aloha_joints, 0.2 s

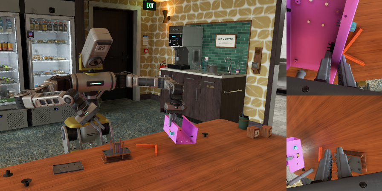R joints 77 50 -70 92 -78 65 47, 532 -144 996, 23 60 -76, -8 -77 -63, 11. L joints 89 48 -87 74 -86 98 9, 504 315 944, -14 -4 -99, -28 -96 8, 14. Torso joints 394. Base. Camera 1692 -629 1411, -83 52 -20, 53 85 2
[1.551, 0.836, -1.524, 1.285, -1.497, 1.709, 0.164, 0.12, 1.349, 0.868, -1.230, 1.603, -1.355, 1.132, 0.818, 0.10, 0.394, 0.000, 0.000, 0.000]

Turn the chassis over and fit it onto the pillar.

[1.564, 0.780, -1.512, 1.271, -1.473, 1.728, 0.363, 0.00, 1.296, 0.904, -1.201, 1.644, -1.307, 1.075, 0.797, 0.10, 0.394, 0.000, 0.000, 0.000]
